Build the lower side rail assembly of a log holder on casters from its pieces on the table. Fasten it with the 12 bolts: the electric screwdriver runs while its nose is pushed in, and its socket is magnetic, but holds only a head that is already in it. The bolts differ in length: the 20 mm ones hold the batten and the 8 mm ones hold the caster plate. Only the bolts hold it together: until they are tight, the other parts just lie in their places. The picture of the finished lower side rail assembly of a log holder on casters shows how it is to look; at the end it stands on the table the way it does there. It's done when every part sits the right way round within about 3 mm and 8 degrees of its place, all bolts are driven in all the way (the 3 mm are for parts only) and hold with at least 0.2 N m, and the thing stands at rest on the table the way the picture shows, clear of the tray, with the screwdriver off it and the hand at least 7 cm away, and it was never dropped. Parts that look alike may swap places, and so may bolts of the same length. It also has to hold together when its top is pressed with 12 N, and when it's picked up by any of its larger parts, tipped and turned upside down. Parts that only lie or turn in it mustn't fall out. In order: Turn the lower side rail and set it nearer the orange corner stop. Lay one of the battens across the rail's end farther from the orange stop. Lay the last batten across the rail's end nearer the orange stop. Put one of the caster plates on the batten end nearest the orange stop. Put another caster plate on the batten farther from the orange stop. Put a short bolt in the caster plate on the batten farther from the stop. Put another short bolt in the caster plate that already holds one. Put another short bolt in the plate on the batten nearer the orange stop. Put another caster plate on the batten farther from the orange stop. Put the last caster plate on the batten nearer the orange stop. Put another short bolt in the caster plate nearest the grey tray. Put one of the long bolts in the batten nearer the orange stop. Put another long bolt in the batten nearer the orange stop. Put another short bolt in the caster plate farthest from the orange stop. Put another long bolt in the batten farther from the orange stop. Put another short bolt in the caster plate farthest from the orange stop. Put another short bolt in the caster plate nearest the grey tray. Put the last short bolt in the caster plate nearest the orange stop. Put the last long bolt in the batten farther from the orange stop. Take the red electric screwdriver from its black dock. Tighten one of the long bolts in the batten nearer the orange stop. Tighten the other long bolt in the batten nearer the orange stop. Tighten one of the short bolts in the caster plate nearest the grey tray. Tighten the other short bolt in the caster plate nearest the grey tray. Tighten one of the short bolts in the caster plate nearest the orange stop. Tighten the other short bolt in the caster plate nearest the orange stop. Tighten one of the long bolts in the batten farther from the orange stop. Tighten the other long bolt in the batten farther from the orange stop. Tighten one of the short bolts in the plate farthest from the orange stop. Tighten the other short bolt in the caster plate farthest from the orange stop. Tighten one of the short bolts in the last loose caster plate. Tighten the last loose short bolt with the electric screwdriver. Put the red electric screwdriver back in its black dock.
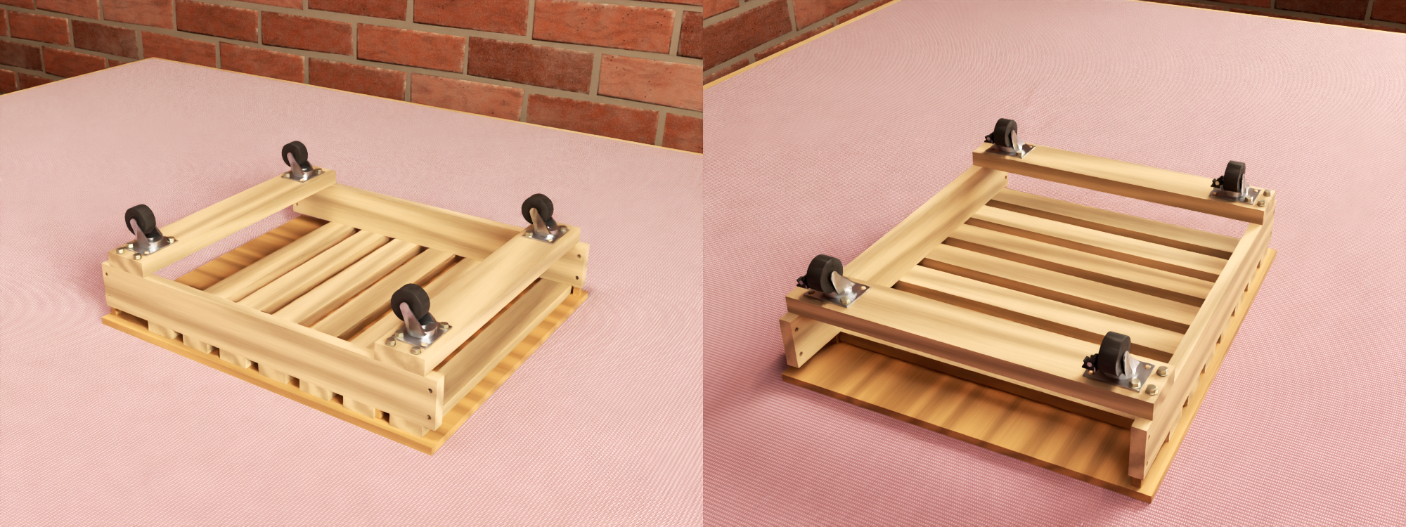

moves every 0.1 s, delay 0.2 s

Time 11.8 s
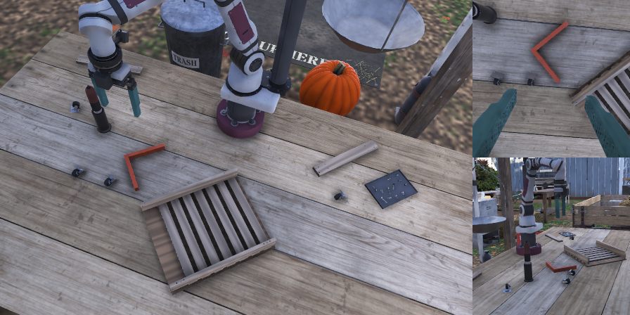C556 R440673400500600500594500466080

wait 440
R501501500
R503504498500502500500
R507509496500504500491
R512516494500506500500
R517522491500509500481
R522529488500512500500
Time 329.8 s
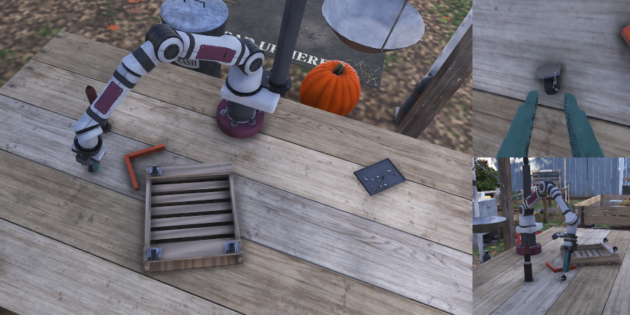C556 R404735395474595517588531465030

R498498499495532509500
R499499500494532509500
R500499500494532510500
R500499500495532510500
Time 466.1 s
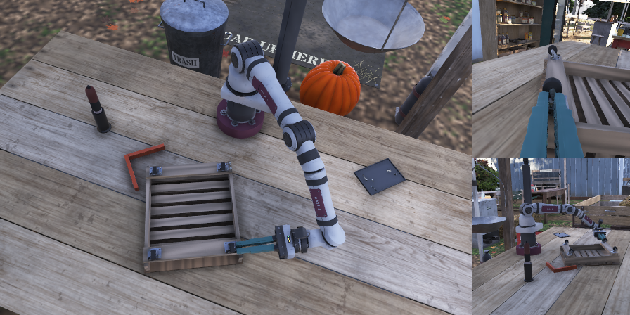C556 R516726331401512489489497599006

hold
R500502500500500499514
R500502500500500499504
R500501500500500499494
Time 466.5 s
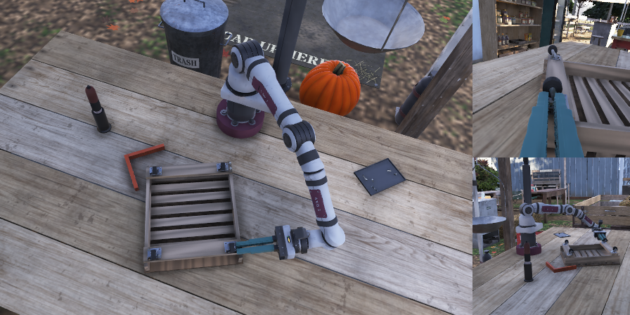C556 R516726330401512489489497599006

hold
R500501501501500500496
hold
hold
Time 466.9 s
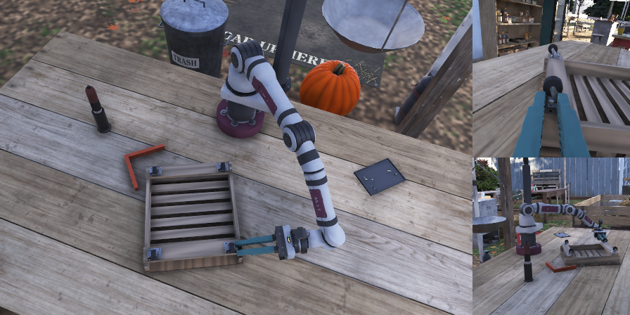C556 R516726330401513489489497599014

hold
hold
hold
hold
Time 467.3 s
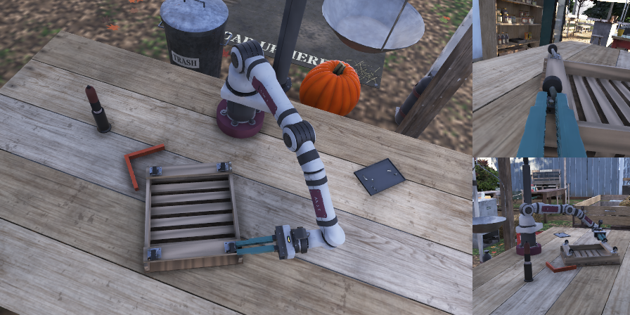C556 R516726331401512489489496599009

hold
hold
hold
hold
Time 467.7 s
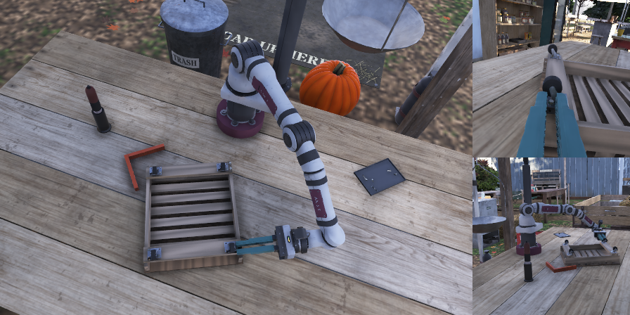C556 R516726331401512489489496599009

hold
hold
hold
hold
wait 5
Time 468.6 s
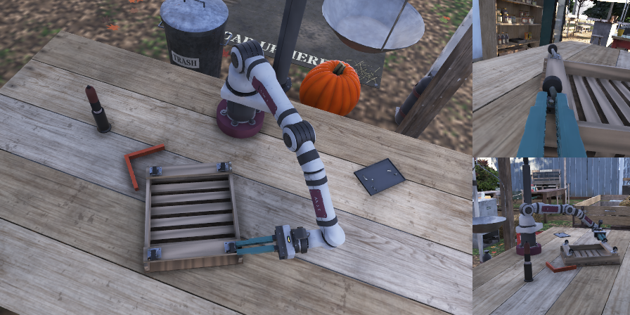C556 R516726331401512489489496599009

hold
hold
hold
hold
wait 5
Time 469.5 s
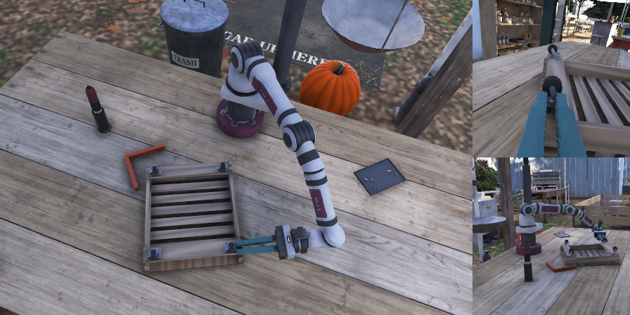C556 R516726331401512489489496599009

hold
hold
hold
hold
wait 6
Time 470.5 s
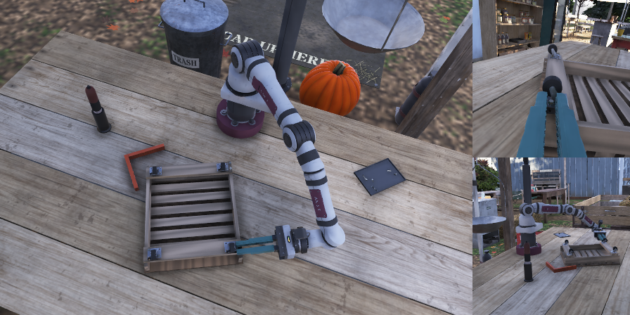C556 R516726331401512489489496599009

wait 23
R501500499
R502499499
R504497500
R507494501499499499500
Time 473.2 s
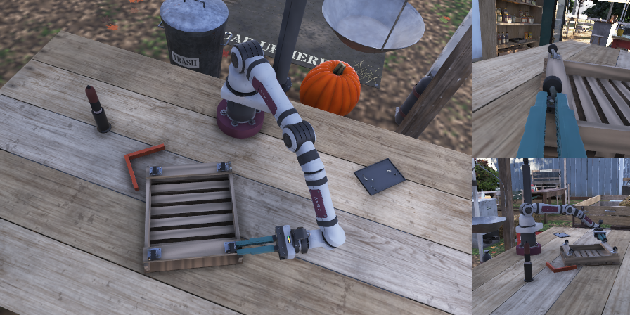C556 R517726330401512489489496599009

R513491503498499498500
R519490505496499497500
R525492508493499493500
R531495512491498489500
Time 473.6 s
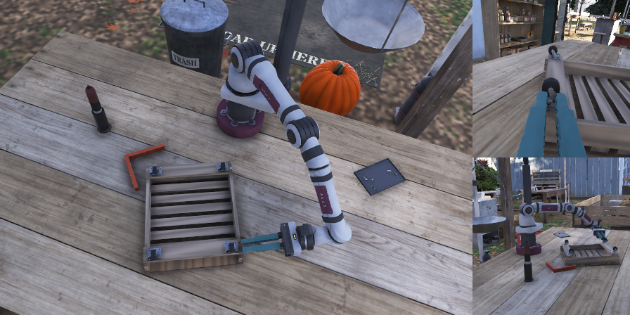C556 R521723331402514488487499599009

R537499516488497486500
R542503520485498482500
R545506523484499479500
R546507525484499478504
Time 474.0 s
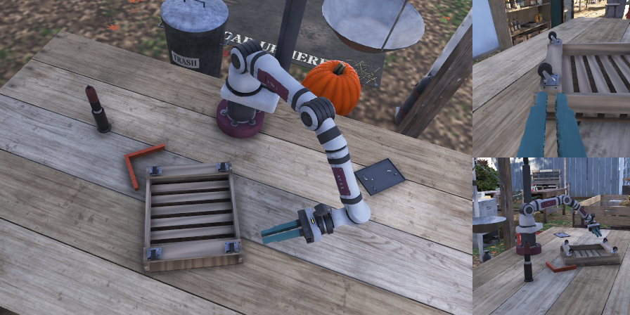C556 R535722338406529480485517597009

R547508525485501477500
R547509523487502476500
R548508522490503476500
R548507522492504476500
